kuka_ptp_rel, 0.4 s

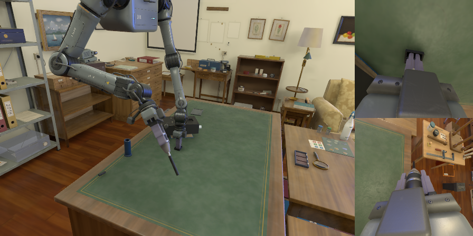R joints -31 19 1 115 14 -46 -18, 390 -405 356, 64 -30 -71, 15 -86 49, 37. L joints 12 7 -64 38 -17 -35 73, 252 117 19, 0 0 -100, -1 -100 0, 4. Torso joints 778. Base. Camera 687 -1035 750, -34 85 -40, 92 39 5

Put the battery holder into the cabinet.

R: GRIP(27.3)
L: PTP_REL {A1 -0.02, A2 -0.10, A3 0.01, A4 -0.18, A5 0.07, A6 0.10, A7 -0.03}
L: GRIP(27.4)
